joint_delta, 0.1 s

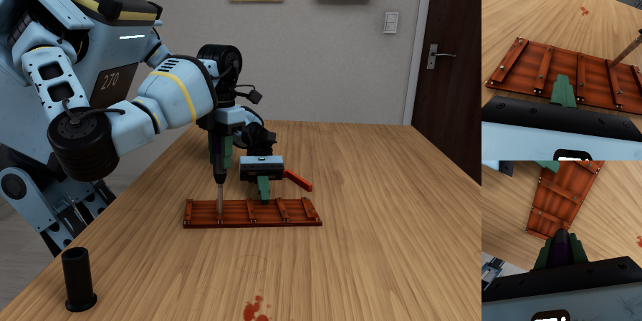R joints 71 45 -41 118 69 -114 7, 438 -257 147, 0 0 -100, 75 -67 0, 30. L joints 73 5 -71 67 -96 32 -45, 532 -165 23, 17 -85 -50, -98 -19 -1, 0. Torso joints 421. Base. Camera 581 -1079 431, -11 94 -32, 99 12 1

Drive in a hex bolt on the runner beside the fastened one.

R497501498496496504496470 L500495493482497508499501 B500500500
